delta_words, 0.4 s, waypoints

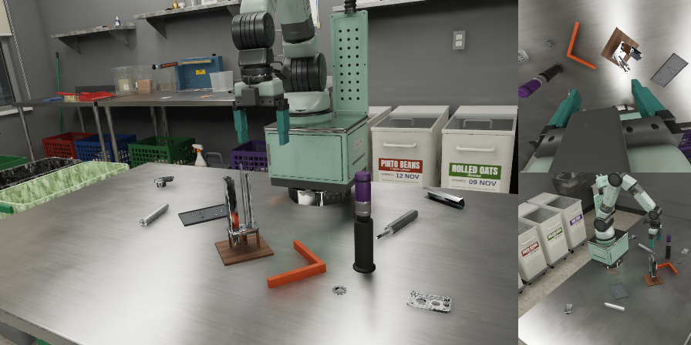R -9 201 911, 0 100 0, -86 0 51, 94. Camera 480, -3 29 96, 100 9 0

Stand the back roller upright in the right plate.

R left 7 down 5 away 8 tipaway 0 close 7
